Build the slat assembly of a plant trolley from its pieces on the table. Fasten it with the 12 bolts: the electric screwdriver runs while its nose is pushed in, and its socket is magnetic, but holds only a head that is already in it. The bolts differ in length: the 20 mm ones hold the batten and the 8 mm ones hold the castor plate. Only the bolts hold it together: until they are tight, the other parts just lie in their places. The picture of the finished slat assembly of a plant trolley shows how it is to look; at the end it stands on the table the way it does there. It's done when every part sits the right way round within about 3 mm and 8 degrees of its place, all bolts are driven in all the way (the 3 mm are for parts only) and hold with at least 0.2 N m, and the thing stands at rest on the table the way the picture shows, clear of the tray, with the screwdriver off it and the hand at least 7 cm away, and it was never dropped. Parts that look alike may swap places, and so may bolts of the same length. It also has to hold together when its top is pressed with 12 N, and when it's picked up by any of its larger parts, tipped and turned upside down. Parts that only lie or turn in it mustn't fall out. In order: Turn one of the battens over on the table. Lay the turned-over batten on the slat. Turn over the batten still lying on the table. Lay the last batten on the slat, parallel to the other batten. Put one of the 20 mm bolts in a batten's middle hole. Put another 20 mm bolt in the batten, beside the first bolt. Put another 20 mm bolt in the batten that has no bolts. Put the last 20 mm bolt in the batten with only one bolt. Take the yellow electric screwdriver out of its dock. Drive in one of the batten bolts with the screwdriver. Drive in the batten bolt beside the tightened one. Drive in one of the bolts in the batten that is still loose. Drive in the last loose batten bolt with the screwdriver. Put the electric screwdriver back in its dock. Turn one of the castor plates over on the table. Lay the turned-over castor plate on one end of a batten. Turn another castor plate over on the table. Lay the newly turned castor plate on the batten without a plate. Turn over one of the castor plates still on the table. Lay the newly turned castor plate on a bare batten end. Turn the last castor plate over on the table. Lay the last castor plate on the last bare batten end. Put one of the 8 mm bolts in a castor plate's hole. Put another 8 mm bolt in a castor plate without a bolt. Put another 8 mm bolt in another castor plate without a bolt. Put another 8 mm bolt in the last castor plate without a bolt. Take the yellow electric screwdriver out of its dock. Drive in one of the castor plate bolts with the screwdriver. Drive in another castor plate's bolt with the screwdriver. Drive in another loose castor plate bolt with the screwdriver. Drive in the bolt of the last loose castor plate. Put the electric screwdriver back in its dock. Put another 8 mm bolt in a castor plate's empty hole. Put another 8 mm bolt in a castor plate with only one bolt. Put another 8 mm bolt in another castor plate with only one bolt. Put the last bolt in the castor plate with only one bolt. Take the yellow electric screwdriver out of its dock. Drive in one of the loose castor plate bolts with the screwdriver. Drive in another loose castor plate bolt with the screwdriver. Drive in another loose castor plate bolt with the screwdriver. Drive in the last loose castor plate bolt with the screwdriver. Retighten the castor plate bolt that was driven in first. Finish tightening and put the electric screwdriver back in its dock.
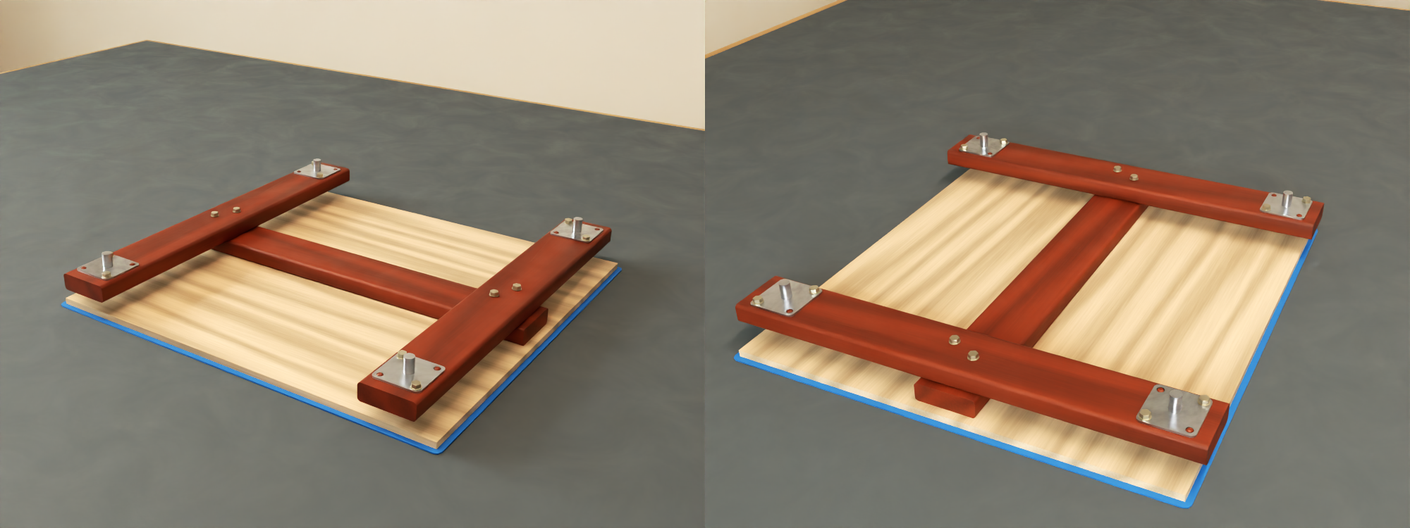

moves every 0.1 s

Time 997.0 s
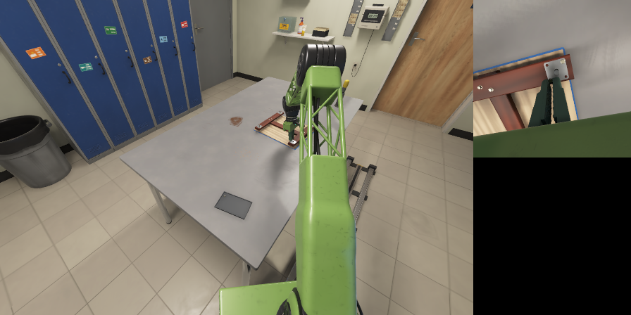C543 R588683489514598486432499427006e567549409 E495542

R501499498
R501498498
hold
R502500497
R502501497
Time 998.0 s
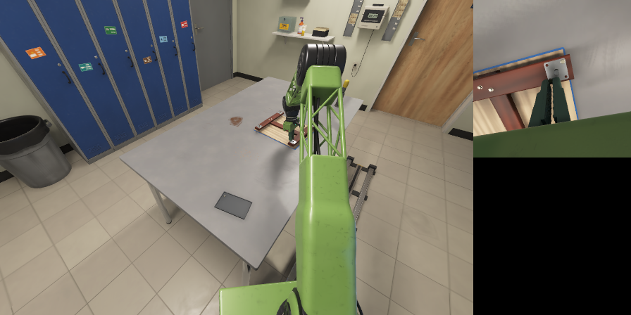C543 R588683489514598486432499427006e567549408 E495542

hold
hold
hold
R502500498
R502499498
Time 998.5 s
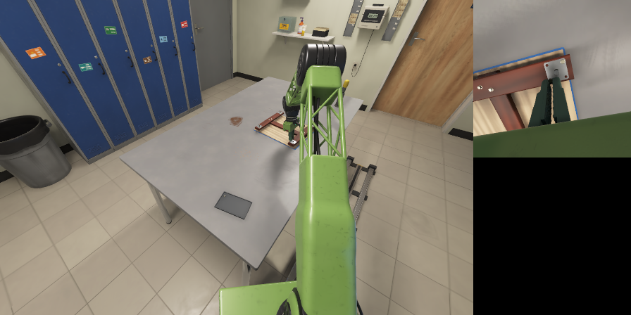C543 R588683489513598486432499427006e567549408 E495542

hold
hold
hold
R501501497
R501503497
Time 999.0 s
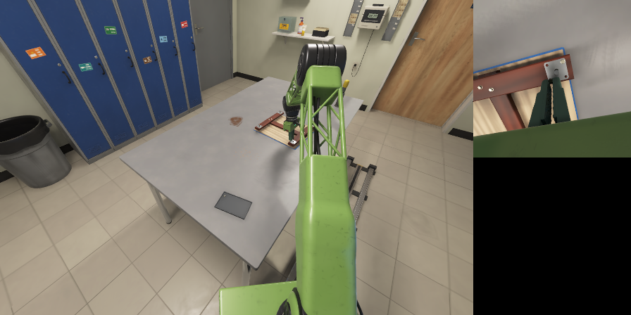C543 R588683489513598486432499427006e567549408 E495542

hold
R501503497
hold
hold
hold
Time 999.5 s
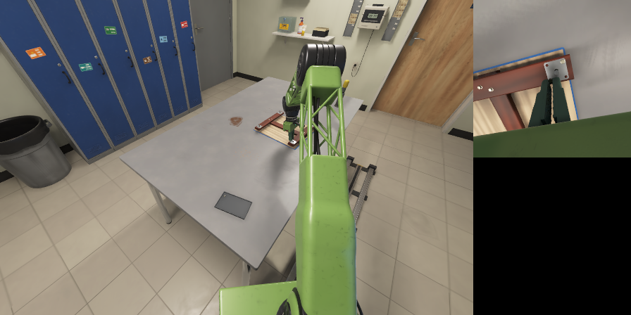C543 R588683489514598486432499427006e567549408 E495542

hold
R501501497
R501499498
R502499498
hold
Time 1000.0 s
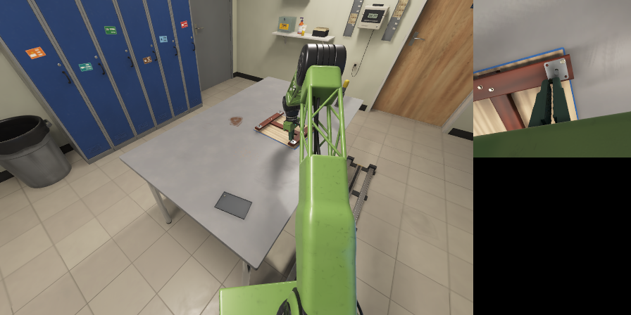C543 R588683489513598486432499427006e567549408 E495542

hold
R502501498
R502502498
R502503498
R502503498
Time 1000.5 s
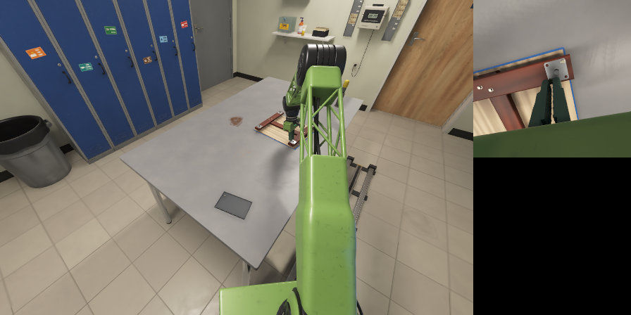C543 R588683489513598486432499427006e567549408 E495542

hold
hold
hold
hold
R502502498
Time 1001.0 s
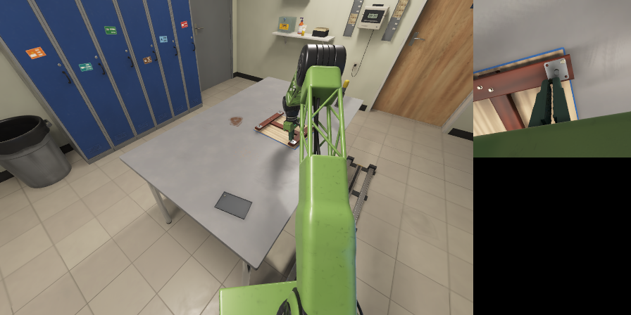C543 R588683489513598486432499427006e567549409 E495542

R502500498
R502499498
R501499497
hold
hold
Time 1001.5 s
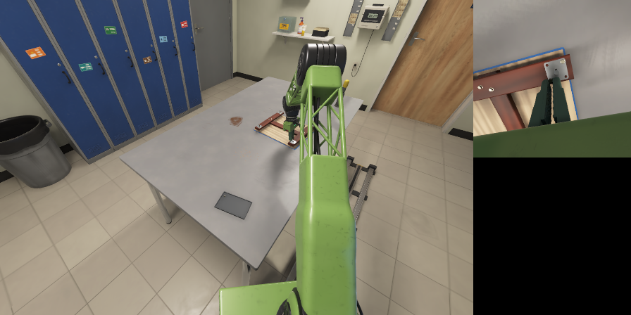C543 R588683489513598486432499427006e567549408 E495542

R501501497
R501503497
hold
hold
hold
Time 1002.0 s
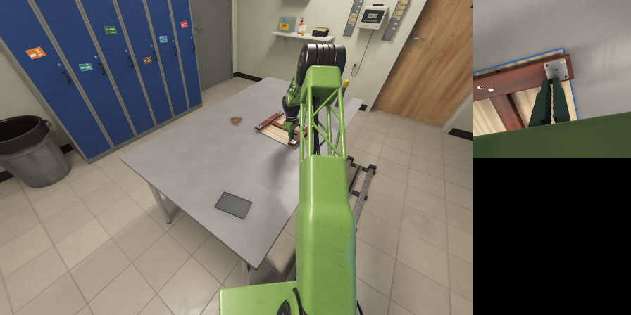C543 R588683489514598486432499427006e567549408 E495542

R501503497
hold
R501502497
R501500497
R501499497
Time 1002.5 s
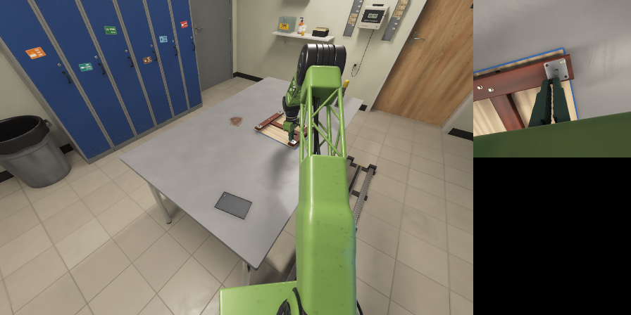C543 R588683489514598486432499427006e567549408 E495542

R501498497
hold
R501500497
R500501497
R500503498
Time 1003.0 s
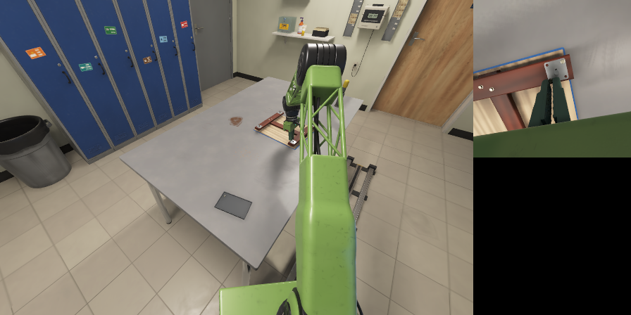C543 R588683489514598486432499427006e567548408 E495542

R500504498
hold
R500503498
hold
hold
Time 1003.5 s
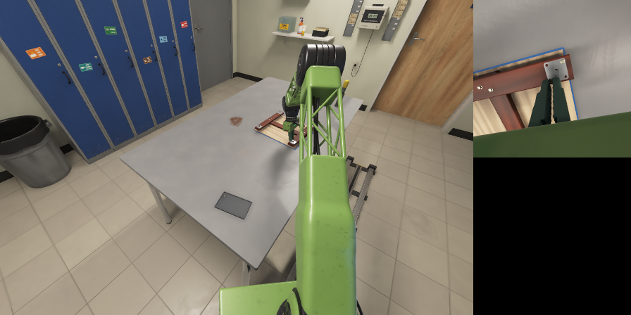C543 R588683489514598486432499427006e567549409 E495542

hold
R500502498
R500500498
R500498498
hold
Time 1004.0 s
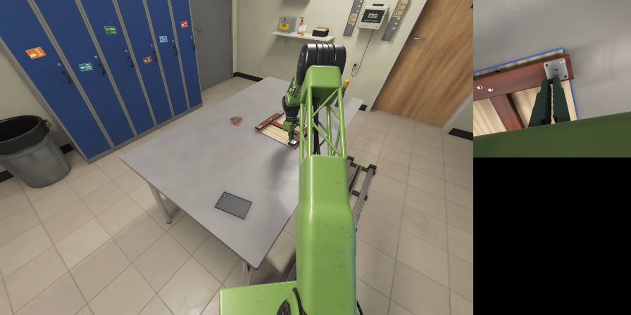C543 R588683489514598486432499427006e567549408 E495542

hold
R500501498
R500502498
R500503498
R500503498
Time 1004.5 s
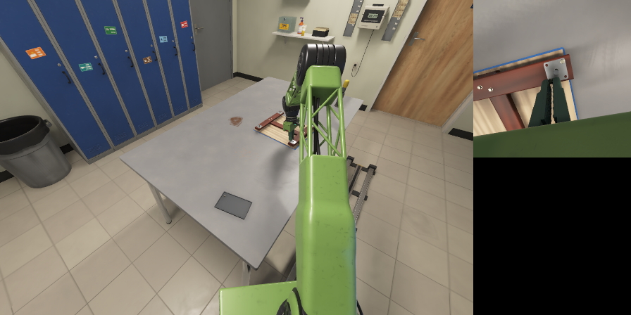C543 R588683489514598486432499427006e567549408 E495542

hold
hold
hold
hold
hold
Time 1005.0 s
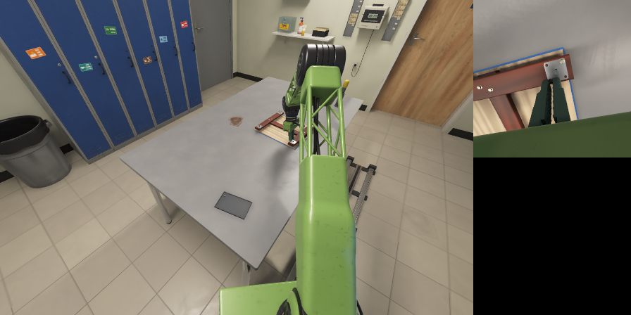C543 R588683489514598486432499427006e567549409 E495542

R500501498
R500499498
hold
R500499498
hold
